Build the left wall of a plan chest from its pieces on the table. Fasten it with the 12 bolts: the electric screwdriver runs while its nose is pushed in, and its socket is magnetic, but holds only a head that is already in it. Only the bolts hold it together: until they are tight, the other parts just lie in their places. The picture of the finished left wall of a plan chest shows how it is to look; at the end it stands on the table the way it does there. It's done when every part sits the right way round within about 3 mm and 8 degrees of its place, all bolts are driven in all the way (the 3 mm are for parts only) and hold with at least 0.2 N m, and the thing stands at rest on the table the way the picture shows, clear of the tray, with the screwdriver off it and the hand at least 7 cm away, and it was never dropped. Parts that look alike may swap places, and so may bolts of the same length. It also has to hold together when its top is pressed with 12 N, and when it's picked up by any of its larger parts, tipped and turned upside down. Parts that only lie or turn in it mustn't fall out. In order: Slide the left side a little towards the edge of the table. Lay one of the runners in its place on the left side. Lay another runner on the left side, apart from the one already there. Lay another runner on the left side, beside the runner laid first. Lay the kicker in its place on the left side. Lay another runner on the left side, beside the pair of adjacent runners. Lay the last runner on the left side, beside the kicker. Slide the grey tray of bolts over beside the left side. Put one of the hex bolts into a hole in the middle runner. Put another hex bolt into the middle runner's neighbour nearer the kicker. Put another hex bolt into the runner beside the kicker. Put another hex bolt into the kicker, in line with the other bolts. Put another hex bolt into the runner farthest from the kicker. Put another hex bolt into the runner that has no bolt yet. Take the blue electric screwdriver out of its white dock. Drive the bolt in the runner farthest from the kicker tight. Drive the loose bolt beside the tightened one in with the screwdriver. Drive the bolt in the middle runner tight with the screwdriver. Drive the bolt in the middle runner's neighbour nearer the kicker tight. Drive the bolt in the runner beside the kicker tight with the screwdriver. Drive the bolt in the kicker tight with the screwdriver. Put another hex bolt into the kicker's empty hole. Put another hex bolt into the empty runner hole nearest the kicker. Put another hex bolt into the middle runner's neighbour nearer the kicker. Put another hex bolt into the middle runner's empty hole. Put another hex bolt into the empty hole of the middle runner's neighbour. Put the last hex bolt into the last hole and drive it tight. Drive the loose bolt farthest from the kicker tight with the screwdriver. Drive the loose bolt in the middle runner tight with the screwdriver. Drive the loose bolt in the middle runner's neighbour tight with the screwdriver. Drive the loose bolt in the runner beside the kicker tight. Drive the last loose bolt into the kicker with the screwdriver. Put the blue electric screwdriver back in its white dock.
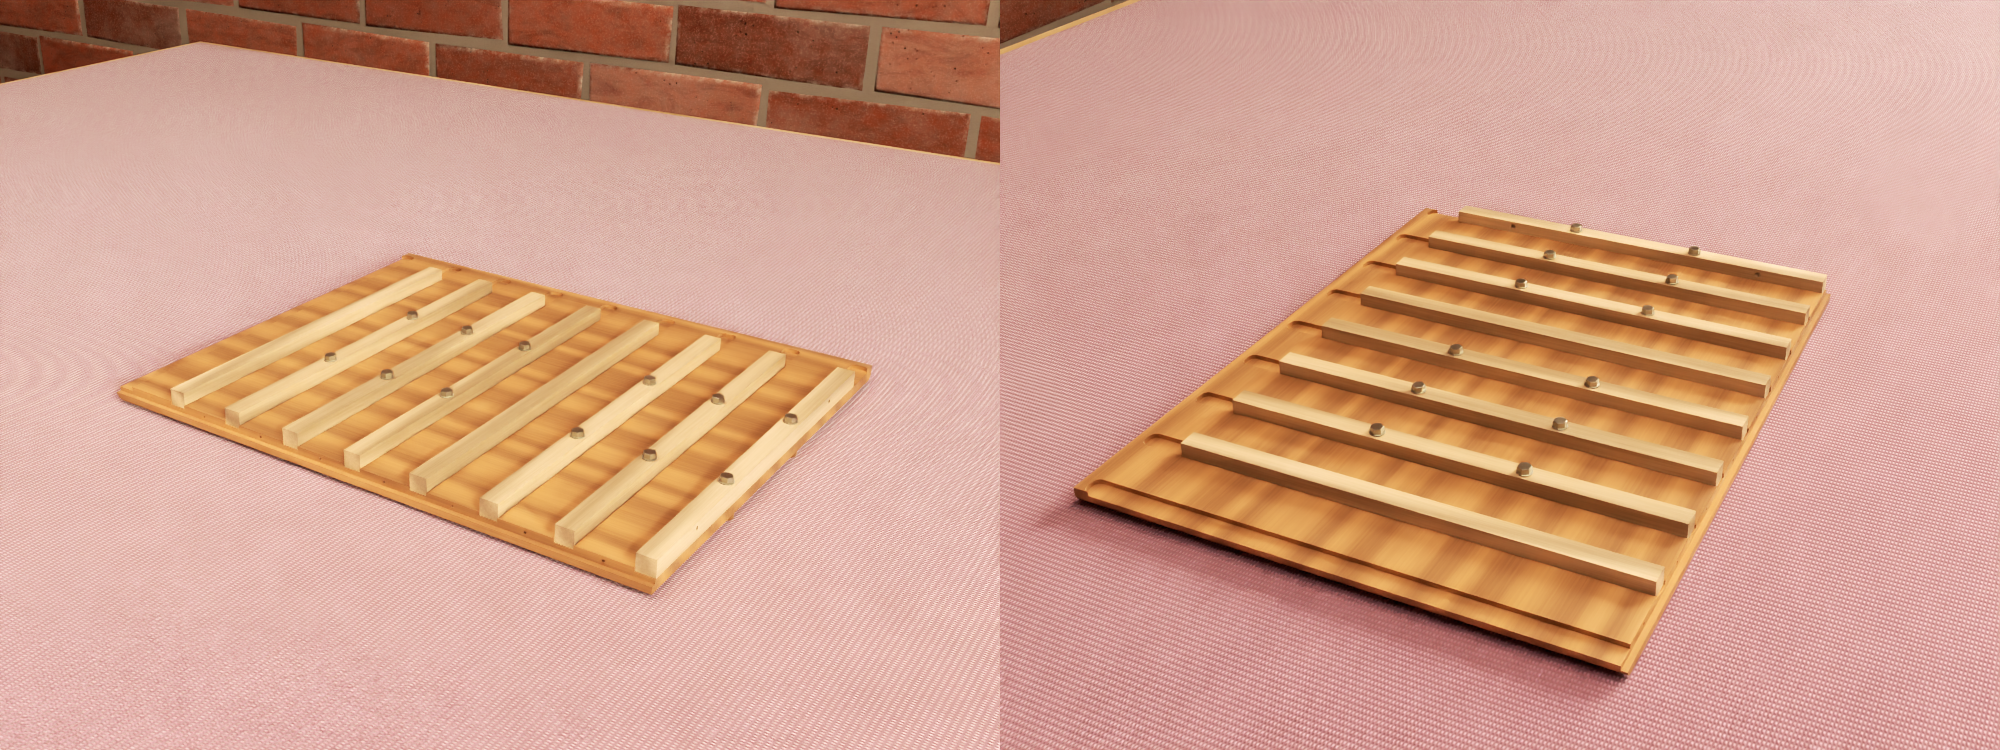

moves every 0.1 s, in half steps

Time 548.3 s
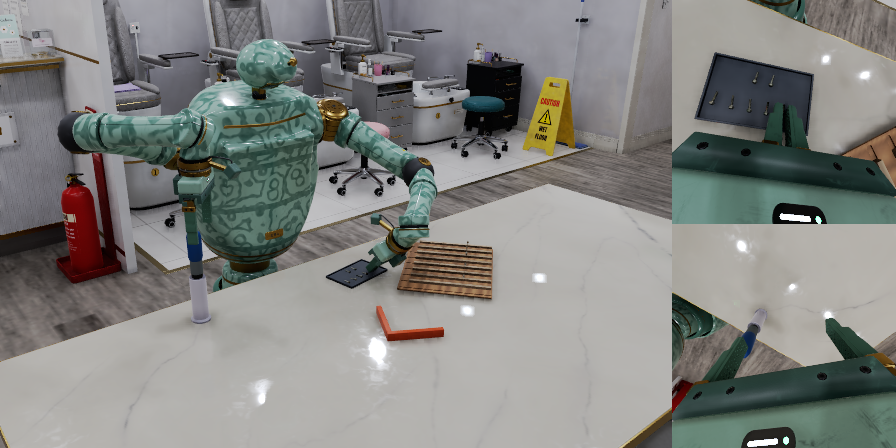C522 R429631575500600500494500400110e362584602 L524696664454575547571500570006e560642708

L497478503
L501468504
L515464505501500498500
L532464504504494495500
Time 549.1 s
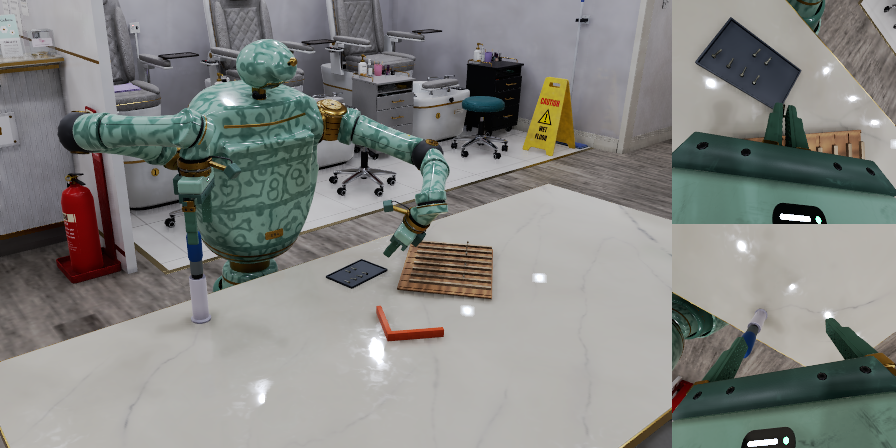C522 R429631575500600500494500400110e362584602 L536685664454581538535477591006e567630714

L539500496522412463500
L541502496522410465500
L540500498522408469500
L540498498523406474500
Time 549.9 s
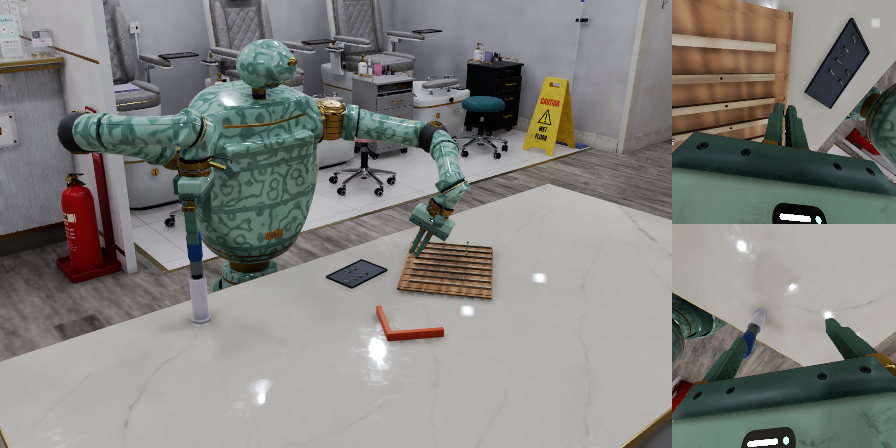C522 R429631575500600500494500400110e362584602 L554685662458591503413459528006e573621730

L543500497518402497500
L541498496518400502500
L542500499519400506500
L542500499516402509500
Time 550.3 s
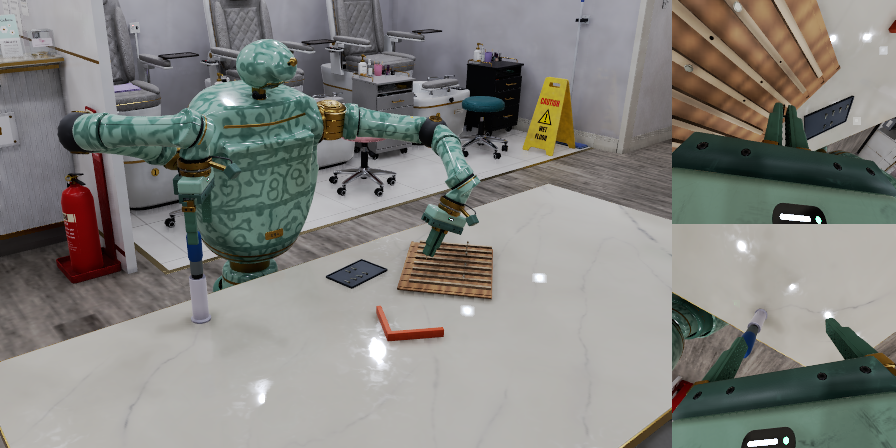C522 R429631575500600500494500400110e362584602 L564686661461591485421458456006e573619738

L545500497514402515500e501488532
L545498497515402519500
L543496497515402526500
L541496496514404529500
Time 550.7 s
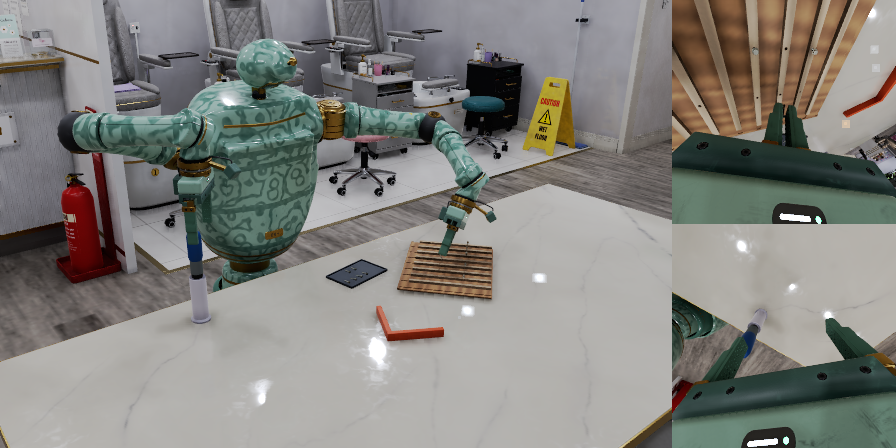C522 R429631575500600500494500400110e362584602 L574685659464587467480458412006e573617744

L543498497513406533500
L543498497511408537500
L542496499510410541500
L540496498509412545500e498494518
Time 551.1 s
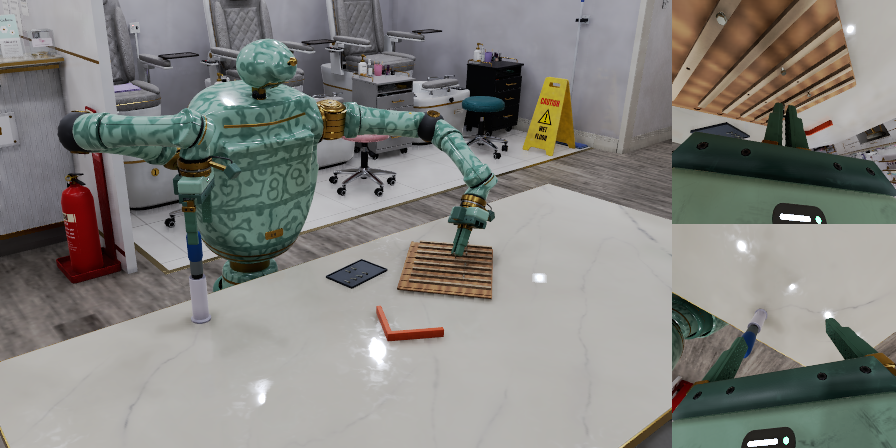C522 R429631575500600500494500400110e362584602 L583685659468581450553472420006e573617749

L540498498509420545500
L536502499506432542500
L521520498504454528500
L509532499502476513500
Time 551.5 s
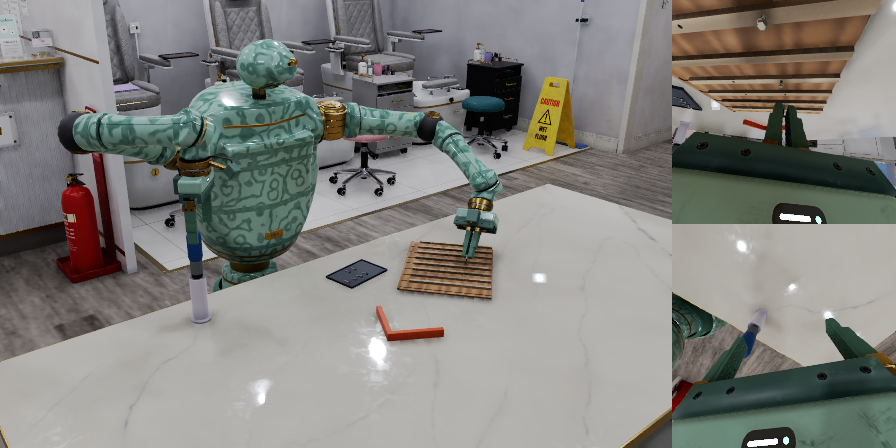C522 R429631575500600500494500400110e362584602 L590688658472575440587493450006e573618750

L501522498501492504500
L499508502
hold
L499500502
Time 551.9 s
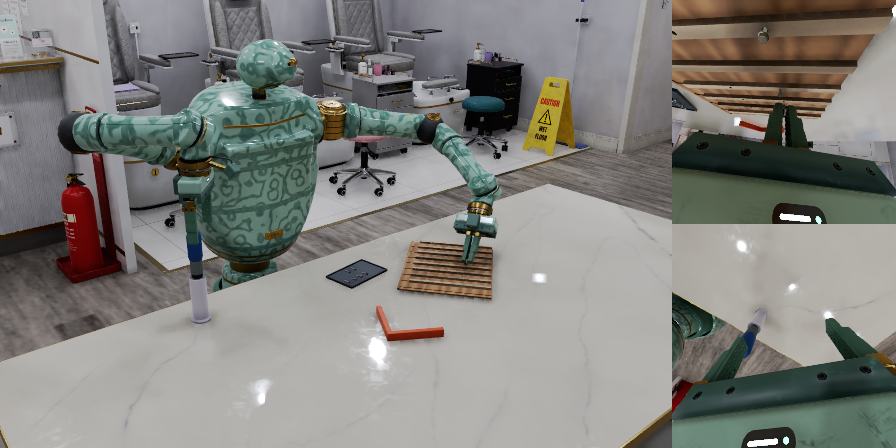C522 R429631575500600500494500400110e362584602 L590690658472575440588494452006e573619749

hold
hold
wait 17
L495502494
L492508485502500501500
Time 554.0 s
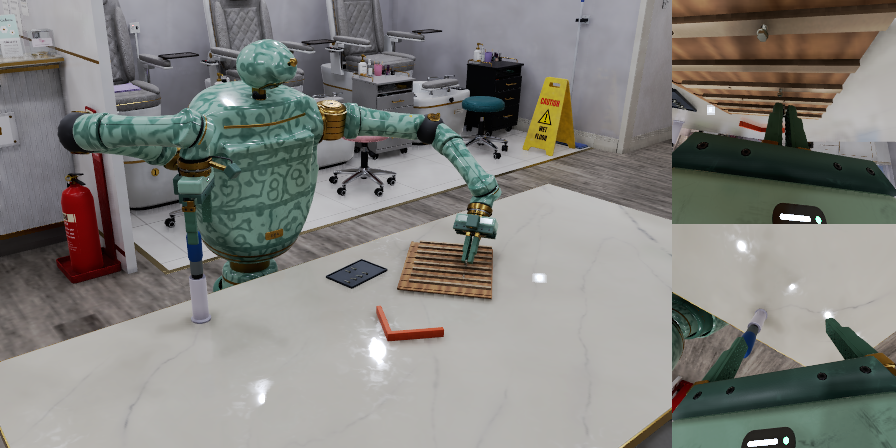C522 R429631575500600500494500400110e362584602 L589691657472575440587495452006e573619749

L491510482
L493510487
L497506495499498502500
L499502497
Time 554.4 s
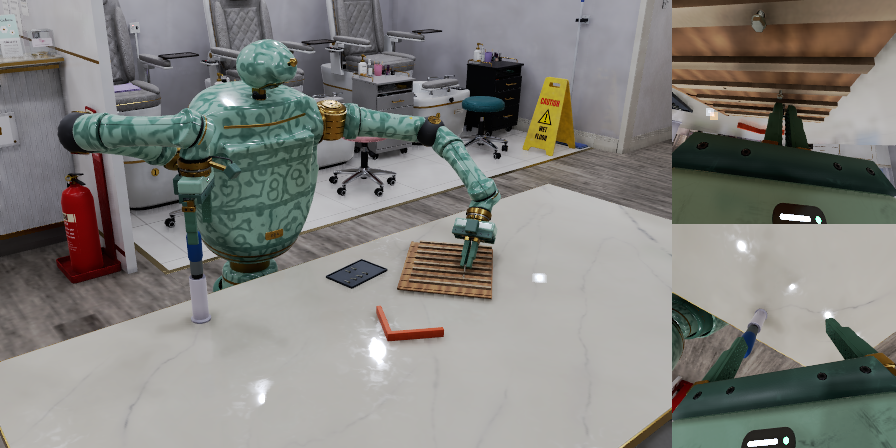C522 R429631575500600500494500400110e362584602 L588693655471575440588496452006e573621746

L498502499500500500500
hold
L500500500
L500500500
hold
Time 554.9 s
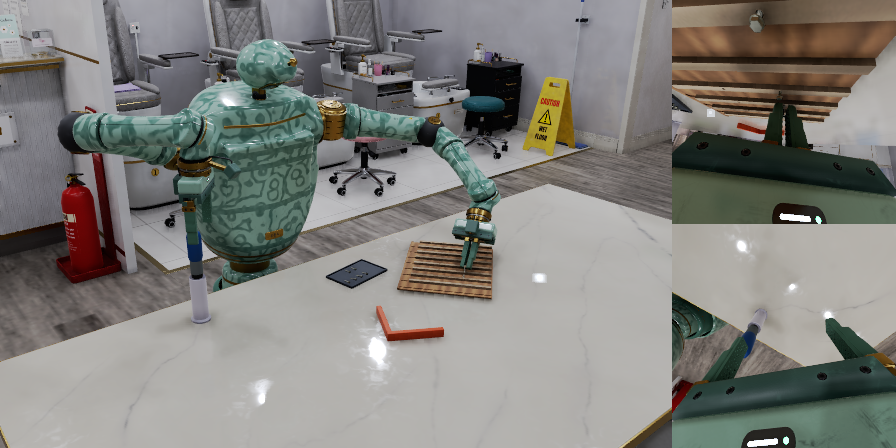C522 R429631575500600500494500400110e362584602 L588693655471575441588496452006e573621746

L499502502
hold
L500502500
hold
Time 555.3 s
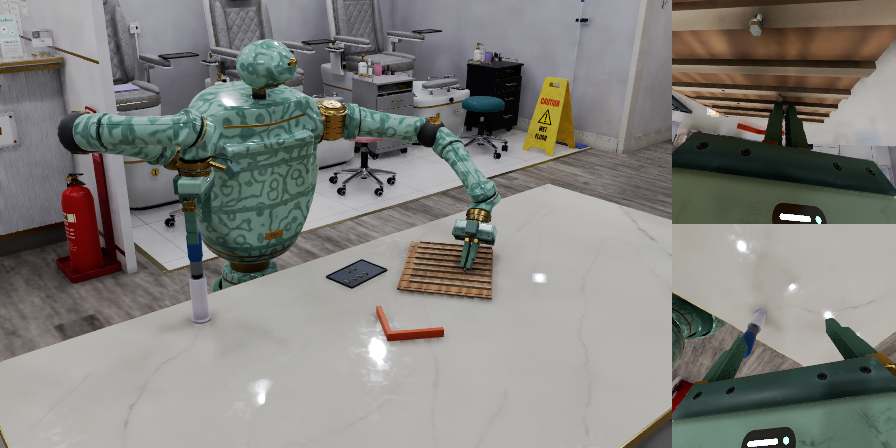C522 R429631575500600500494500400110e362584602 L588694655471575441588496452006e573621746

hold
hold
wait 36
L499502502
hold
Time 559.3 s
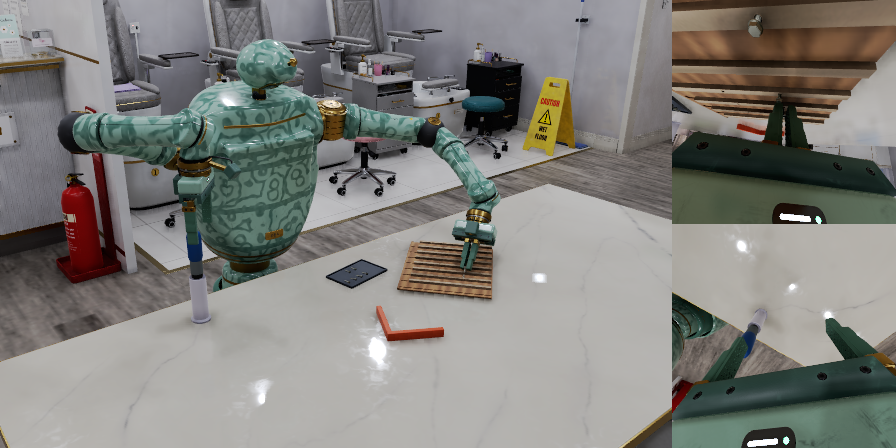C522 R429631575500600500494500400110e362584602 L588694655471575441588496452006e573621745

L499502502
L499500502500500500515
L500500500500500500507
hold
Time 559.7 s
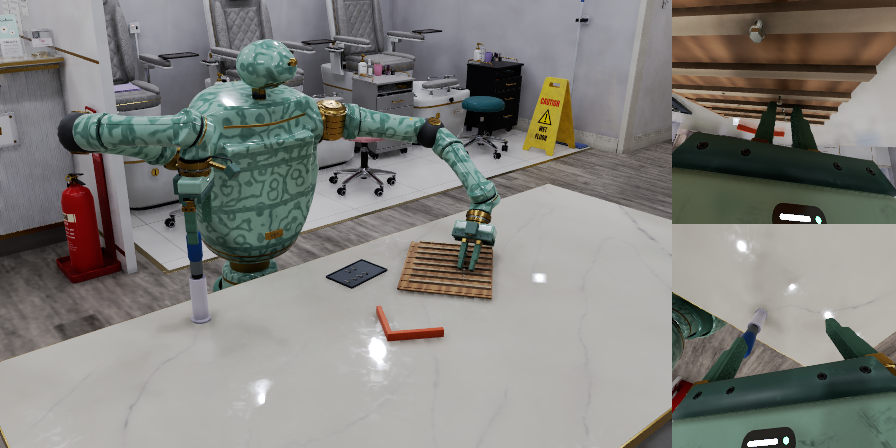C522 R429631575500600500494500400110e362584602 L588694655471575441588496452020e573621745

hold
hold
L500494500
L500486500
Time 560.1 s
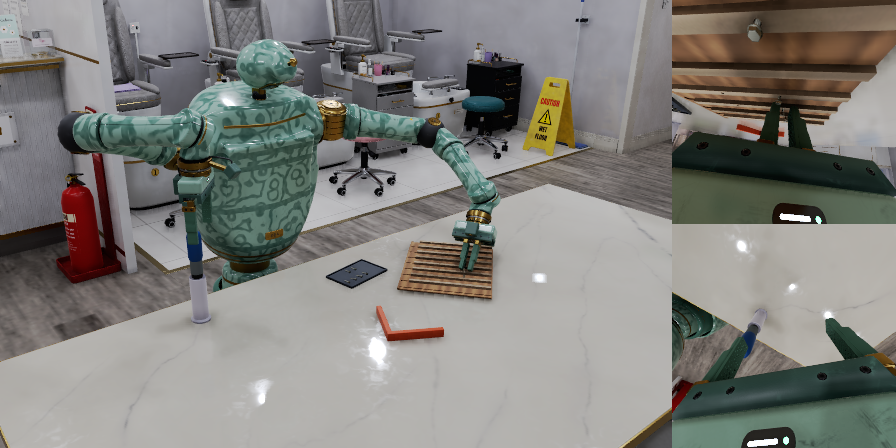C522 R429631575500600500494500400110e362584602 L588694655471575441588496452013e573621745

L500472500
L496462499
L483460493
L467460485499504496505
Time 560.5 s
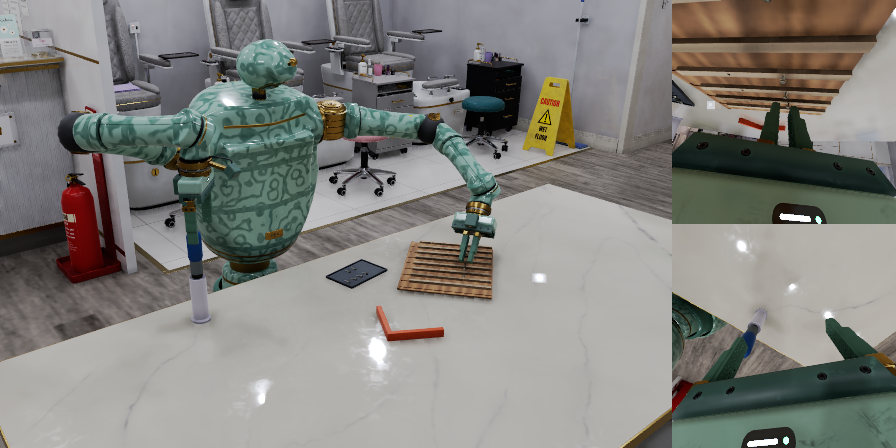C522 R429631575500600500494500400110e362584602 L587687654471575441588496452013e573618747

L446450477499512489500
L432444470500522481500e504462495
L424444470499536470500
L420450468500548460508
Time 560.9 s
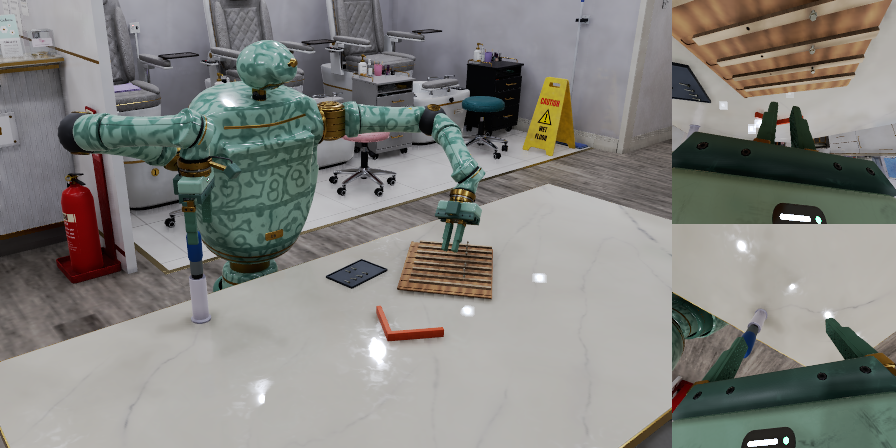C522 R429631575500600500493500400110e362585602 L573676648473579445577483439018e574611747

L420452468501556458500
L420450467501560458505
L421448465502562459500
L422448463504562459506
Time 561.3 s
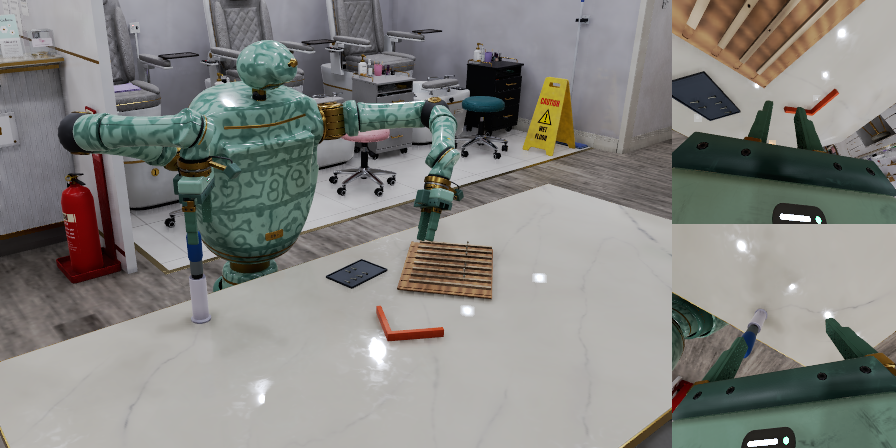C522 R429631575500600500494500400110e362584602 L556665641478587456535465413031e574604736

L423448463503564463500
L423448465504566466505e481452421
L420448468506566468500
L417450470508566469506
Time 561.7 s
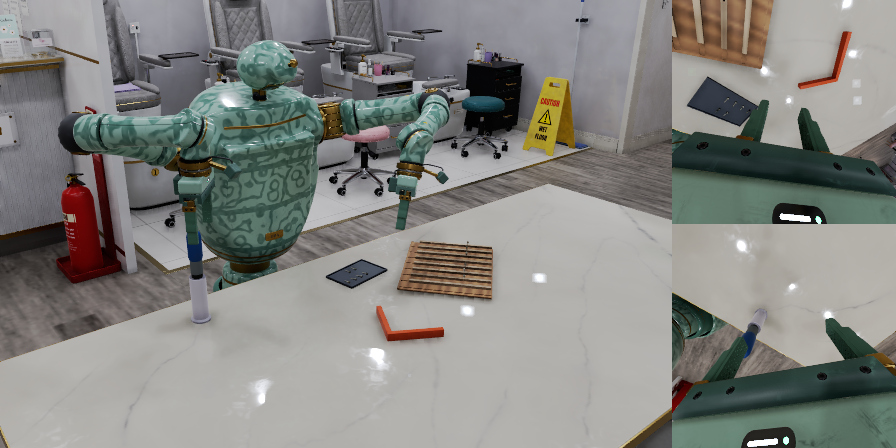C522 R429631575500600500494500400110e362585602 L539654633484594468479466409042e570594719

L417450470509568471500
L419450470510570476505
L424452468511568478500
L427452466513570479506
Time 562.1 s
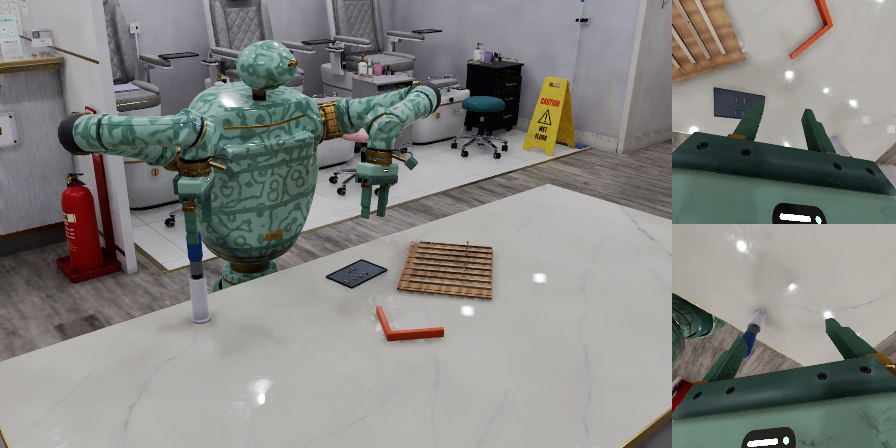C522 R429631575500600500494500400110e362585602 L521644626491598482430481431053e559585700

L425452466514570481500
L425454466513566485503
L434460471512558489500
L446468479509546492500
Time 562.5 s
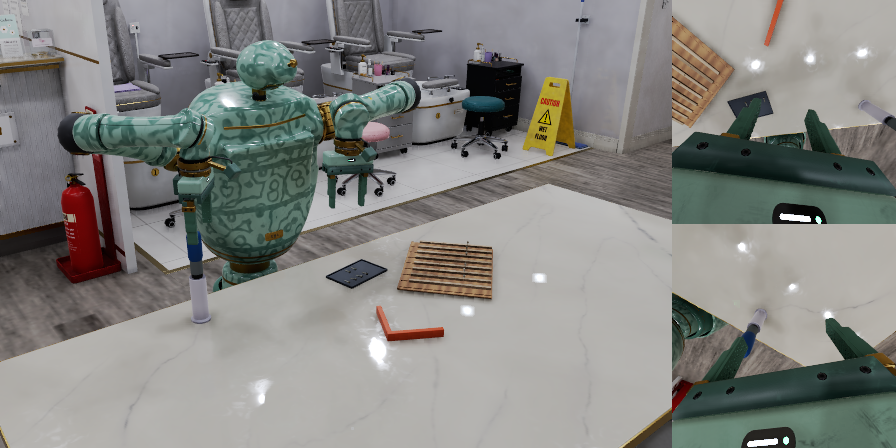C522 R429631575500600500494500400110e362585602 L505634619497600496404496473062e543580684

L462478486506532495500
L479486493505518497500
L492492498503508499500
L497498501500502500505
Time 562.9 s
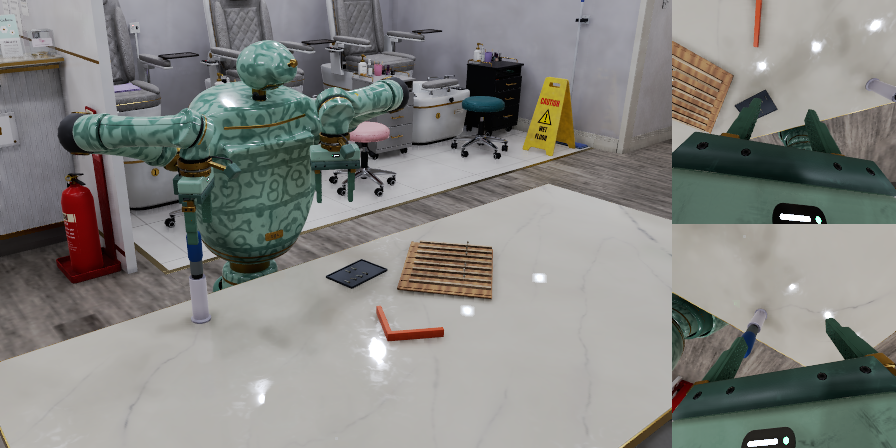C522 R429631575500600500494500400110e362585602 L500630617499600500401499489062e537579679

L499500502
L500500500500498500497
hold
hold
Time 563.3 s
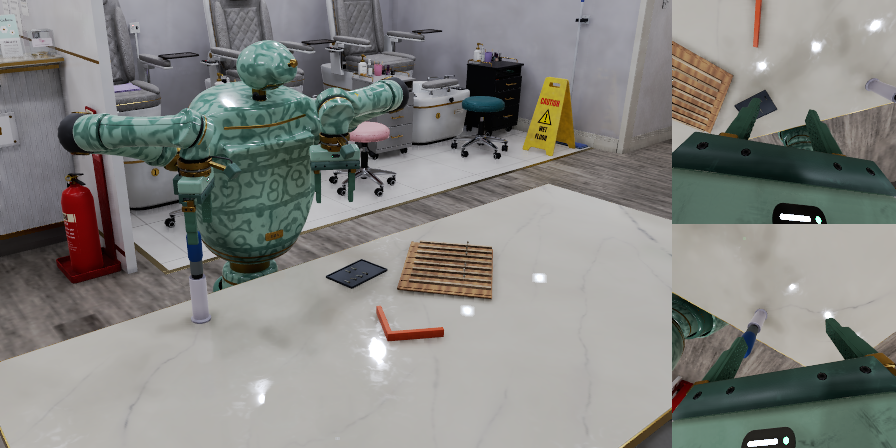C522 R429631575500600500494500400110e362585602 L500631617499600500401499489064e537579679

hold
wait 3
B500500498
B499498490
L499498502 B497494477
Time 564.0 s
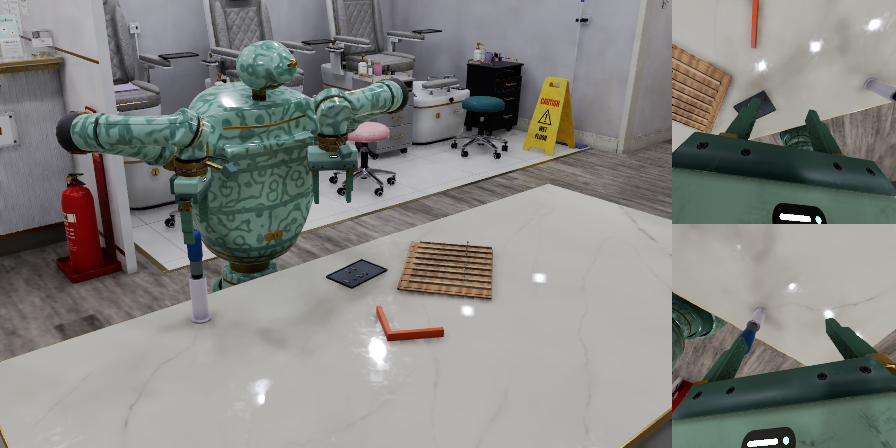C522 R426631575500600500491500400110e360585603 L497631615499600500400499491064e536579678

B494490463
B492487451
B491485441
B490484433
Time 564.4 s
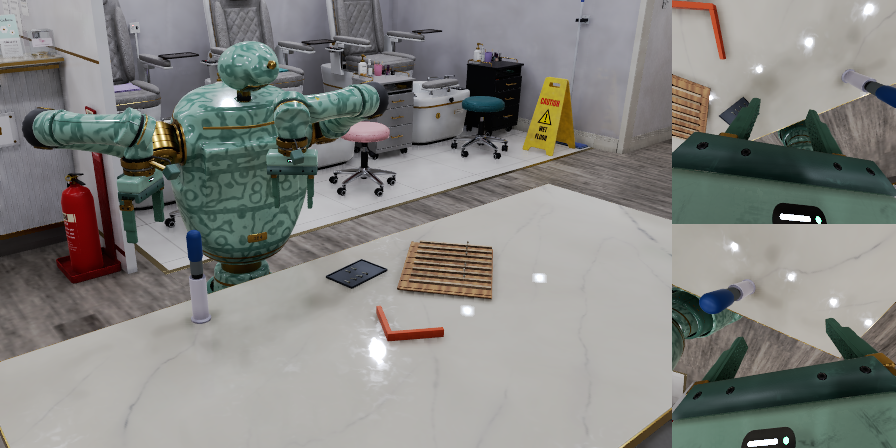C522 R395631578500600500476500403110e338585614 L472630606499600500400499507064e522579663

B489483429
B488482428
B488483430
B490484435
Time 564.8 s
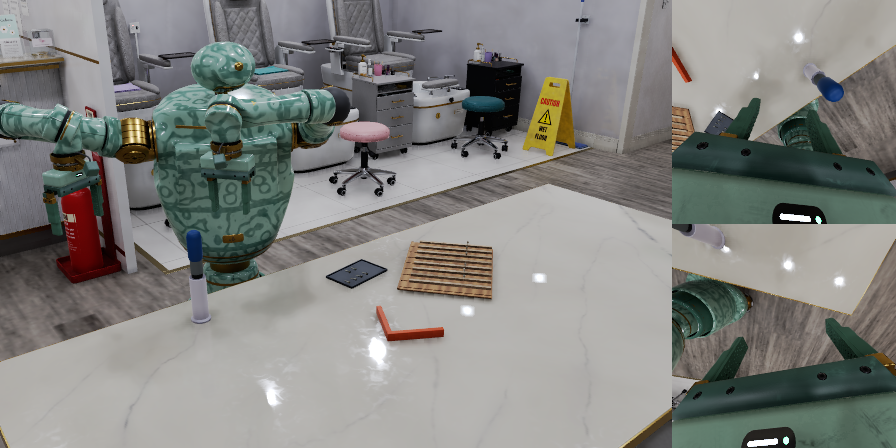C522 R356631589501600499456500410110e308585637 L437630600499600501404499528064e498579645

B492486443
B493488454
B495492467
B497495481
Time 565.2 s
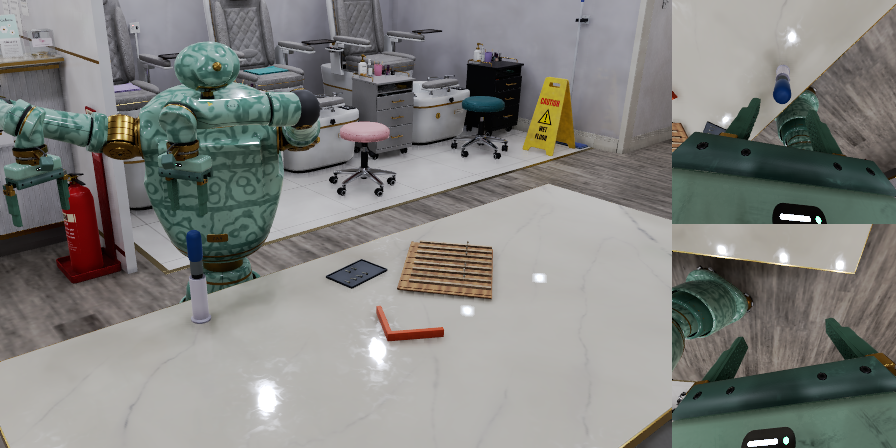C522 R334631599501600499445500417110e291585655 L417630600500600501408499540064e481579636

hold
hold
hold
hold
